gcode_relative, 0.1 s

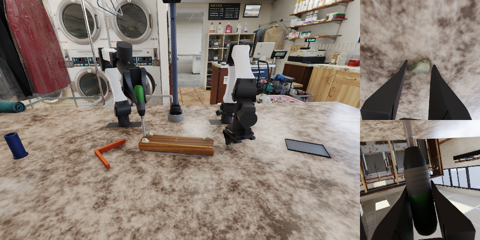R 340 -134 986, 79 47 -39, -52 86 0, 33. L 305 243 775, 0 1 -100, -28 96 1, 38. Camera 922 -11 1167, -91 4 -41, 5 100 -1

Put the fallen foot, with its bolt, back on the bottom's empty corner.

T1 G91 G1 X-0.1 Y0.1 Z0.3 A0.0 B0.0 C0.0 S22.6
T2 G91 G1 X0.5 Y0.0 Z0.8 A0.0 B-0.5 C0.2 S38.0
